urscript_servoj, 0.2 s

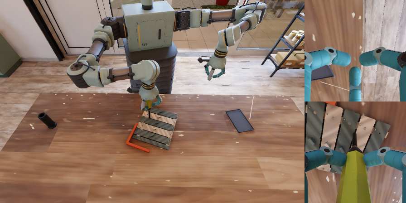R joints 85 29 -83 110 -132 118 86, 449 -97 136, -1 -1 -100, -70 71 0, 25, tips 0 -21 132, 17 10 132, -17 10 132. L joints 115 63 -112 130 -112 100 -134, 367 293 175, 0 0 -100, -98 -22 0, 15, tips 0 15 133, 14 -8 133, -14 -8 133. Torso joints 307. Base. Camera 908 -188 748, -61 14 -78, 24 97 -1
servoj([1.4877, 0.4988, -1.4478, 1.9188, -2.3037, 2.0666, 1.5049]) # right
rq_move(211) # right
set_thumb([0.000, -0.021, 0.132]) # right
set_index([0.017, 0.010, 0.132]) # right
set_middle([-0.017, 0.010, 0.132]) # right
servoj([2.0029, 1.1036, -1.9490, 2.2771, -1.9604, 1.7468, -2.3307]) # left
rq_move(228) # left
set_thumb([0.000, 0.015, 0.133]) # left
set_index([0.014, -0.008, 0.133]) # left
set_middle([-0.014, -0.008, 0.133]) # left
set_torso([0.307])
set_base([0.000, 0.000, 0.0000])

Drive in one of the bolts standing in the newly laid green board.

servoj([1.4821, 0.4997, -1.4506, 1.9193, -2.3070, 2.0631, 1.5063]) # right
rq_move(237) # right
set_thumb([0.000, -0.012, 0.127]) # right
set_index([0.003, 0.003, 0.123]) # right
set_middle([-0.005, 0.003, 0.124]) # right
set_index([0.014, -0.008, 0.132]) # left
set_base([0.000, 0.000, -0.0001])
